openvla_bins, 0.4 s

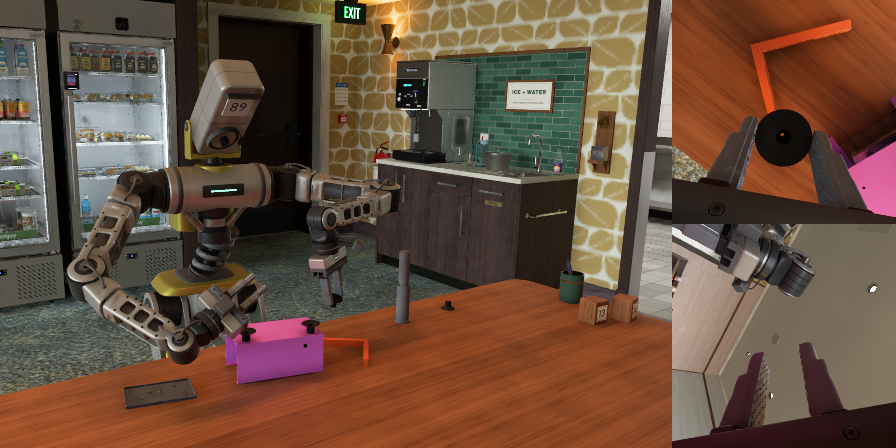R -180 136 1407, 67 -57 47, -71 -67 20, 27. L -6 186 1619, 14 96 25, -48 29 -83, 44. Base. Camera 1411, 2 -98 -20

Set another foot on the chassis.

128 128 128 128 128 128 63 77 124 95 93 153 113 88 128 128 128
